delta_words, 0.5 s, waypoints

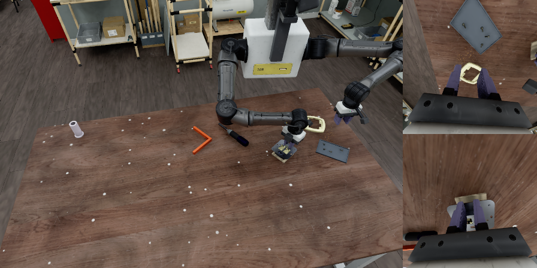R 417 1008 814, -2 100 0, 67 1 -74, 17. L 652 900 866, 0 100 0, -99 0 -10, 35. Base. Camera 1824, -2 75 66, 100 2 0

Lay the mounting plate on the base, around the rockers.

R down 6 close 17 L right 0 B500500500
